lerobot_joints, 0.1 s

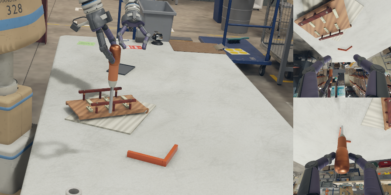R joints 127 18 -115 104 -64 3 81, 486 -149 322, 45 5 -89, -9 100 1, 29, tips 0 -23 145, 0 22 145. L joints 112 68 -123 110 -32 19 -16, 431 261 251, 30 -64 -71, 91 42 0, 60, tips 0 38 146, 0 -38 147. Torso joints 531. Base. Camera 925 -1479 739, -22 91 -36, 96 27 9
{"right_j1.pos": 126.5, "right_j2.pos": 17.7, "right_j3.pos": -114.7, "right_j4.pos": 104.1, "right_j5.pos": -63.6, "right_j6.pos": 2.7, "right_j7.pos": 81.3, "right_grip.pos": 23, "right_thumb_x.pos": 0.0, "right_thumb_y.pos": -23.2, "right_thumb_z.pos": 145.2, "right_index_x.pos": 0.0, "right_index_y.pos": 22.2, "right_index_z.pos": 145.4, "left_j1.pos": 112.4, "left_j2.pos": 67.9, "left_j3.pos": -122.6, "left_j4.pos": 110.5, "left_j5.pos": -32.4, "left_j6.pos": 19.1, "left_j7.pos": -15.7, "left_grip.pos": 47, "left_thumb_x.pos": 0.0, "left_thumb_y.pos": 38.3, "left_thumb_z.pos": 146.1, "left_index_x.pos": 0.0, "left_index_y.pos": -37.9, "left_index_z.pos": 146.9, "t1.pos": 531.4, "forward.pos": 0.0, "left.pos": 0.0, "turn_left.pos": 0.0}

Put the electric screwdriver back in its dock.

{"right_j1.pos": 127.1, "right_j2.pos": 26.3, "right_j3.pos": -116.4, "right_j4.pos": 107.7, "right_j5.pos": -63.8, "right_j6.pos": 1.5, "right_j7.pos": 76.6, "right_grip.pos": 11, "right_thumb_x.pos": 0.0, "right_thumb_y.pos": -0.9, "right_thumb_z.pos": 136.1, "right_index_x.pos": 0.0, "right_index_y.pos": -10.3, "right_index_z.pos": 129.9, "left_j1.pos": 112.4, "left_j2.pos": 67.9, "left_j3.pos": -122.6, "left_j4.pos": 110.5, "left_j5.pos": -32.4, "left_j6.pos": 19.2, "left_j7.pos": -15.7, "left_grip.pos": 47, "left_thumb_x.pos": 0.0, "left_thumb_y.pos": 38.7, "left_thumb_z.pos": 146.0, "left_index_x.pos": 0.0, "left_index_y.pos": -37.6, "left_index_z.pos": 146.9, "t1.pos": 531.5, "forward.pos": 0.0, "left.pos": -0.1, "turn_left.pos": 0.0}
